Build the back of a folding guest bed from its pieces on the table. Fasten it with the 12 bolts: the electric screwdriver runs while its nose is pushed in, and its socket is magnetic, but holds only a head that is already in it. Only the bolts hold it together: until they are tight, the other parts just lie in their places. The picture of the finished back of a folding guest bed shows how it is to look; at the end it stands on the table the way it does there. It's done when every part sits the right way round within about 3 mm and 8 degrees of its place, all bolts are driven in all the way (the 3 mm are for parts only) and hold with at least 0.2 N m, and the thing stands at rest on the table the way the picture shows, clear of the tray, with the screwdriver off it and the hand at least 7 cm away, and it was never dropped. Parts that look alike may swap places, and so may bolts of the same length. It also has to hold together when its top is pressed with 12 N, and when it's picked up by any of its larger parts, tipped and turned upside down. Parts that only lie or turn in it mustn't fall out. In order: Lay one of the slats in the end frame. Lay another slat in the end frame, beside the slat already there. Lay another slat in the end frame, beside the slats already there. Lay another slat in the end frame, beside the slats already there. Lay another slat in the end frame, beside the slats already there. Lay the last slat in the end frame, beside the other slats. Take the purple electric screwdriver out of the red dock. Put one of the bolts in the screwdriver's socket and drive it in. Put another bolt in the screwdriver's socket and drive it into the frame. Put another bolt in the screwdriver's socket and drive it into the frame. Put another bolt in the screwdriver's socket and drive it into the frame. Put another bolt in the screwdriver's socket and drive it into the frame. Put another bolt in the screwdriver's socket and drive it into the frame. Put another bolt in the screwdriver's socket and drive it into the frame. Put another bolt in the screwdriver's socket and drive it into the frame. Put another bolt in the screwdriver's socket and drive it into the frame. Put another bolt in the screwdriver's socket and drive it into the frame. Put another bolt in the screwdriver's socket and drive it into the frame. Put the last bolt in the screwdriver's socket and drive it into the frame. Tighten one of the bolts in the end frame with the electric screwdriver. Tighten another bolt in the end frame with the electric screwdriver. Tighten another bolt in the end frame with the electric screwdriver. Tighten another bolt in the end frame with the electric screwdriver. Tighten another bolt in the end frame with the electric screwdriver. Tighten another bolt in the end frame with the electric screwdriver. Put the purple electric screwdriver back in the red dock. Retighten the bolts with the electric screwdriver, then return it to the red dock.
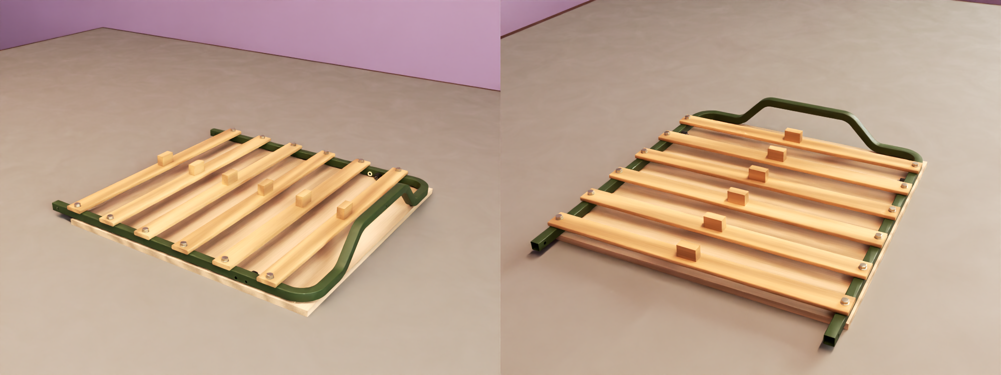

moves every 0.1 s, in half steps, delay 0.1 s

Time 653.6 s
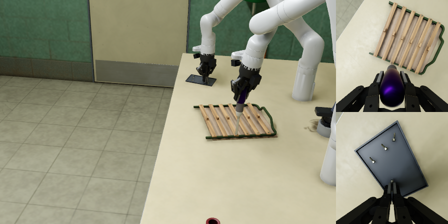C528 R548706738500600499579501562002e591567706 L570662601490597520586498551036e618539535

R507460489494480505500
R508474483491474507500
R512486483489470509500
R512490481487468509500
R512492481487466509500
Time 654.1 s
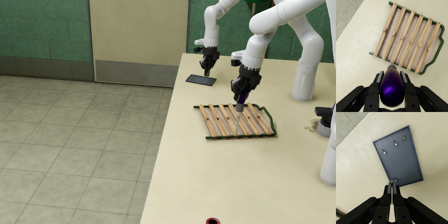C528 R549698734495600492565509576002e600559711 L570662601490597520586498551036e618539535

R512492481487466509500
R512494479487466509500e518492534
R512494479487468509500 L500498498500500500500
R510494479487468509500 L496498496502500498500
R510494479489466509500 L487498491505500491500
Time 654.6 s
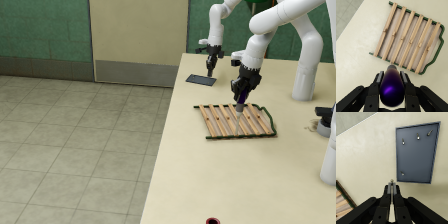C528 R552696728491597479537523590002e605556721 L570662601490597520586498551036e618539535

R512494477487466509500 L470500481510500481500e441526454
R514494476487468509500 L455502473517500472500
R514494480487468509500 L448506469519498468500
R514494478487466511500 L449510471519498468500
R512494481487468511500 L455514473519500470500
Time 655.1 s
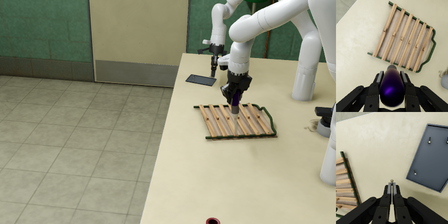C528 R555694722491594467508534594002e609556731 L563663597505595530584480550036e602547523

R514494476487468511500 L461514476519500472500
R512494479489468513500 L474510485512500483500
R512494481488470515500 L487504493505500491500
R514494478488470517500 L494494497
R514494480488470519500 L493486495
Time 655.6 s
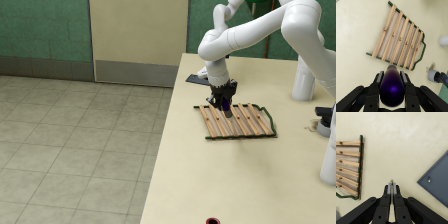C528 R558692716492588454472543586002e612558740 L553666591527587542576454546036e585562512

R512494479488472521500 L489476493502498500500
R512496483490474521500 L488466497
R512494479490474523500 L494456505
R514494478488474523500 L505450524500500502500
R512494481488476523500 L512454551503500506500
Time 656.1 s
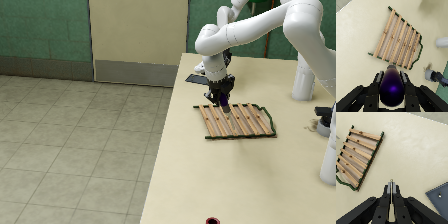C528 R561690710489582443443541571002e617559750 L551659590527586543575453546036e587560511

R512492481488476523500 L516464577503500510500
R512492479489474525500 L520470590503498512500
R512492481489474525500 L521468598505498511500
R512494479488474523500 L521470598505498513500
R514496478488476523500 L519472599505496513500
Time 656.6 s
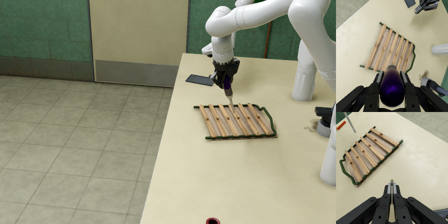C528 R564688704486573433419531550002e622564761 L555649610519587546579458545036e592554521

R514494478488476523500 L519470601505496513500
R514492480488474523500 L519470601505498513500
R512492481489474525500 L519470601505498513500
R512494481491476525500 L519470603505496513500
R512496481490478521500 L521470604507496513500
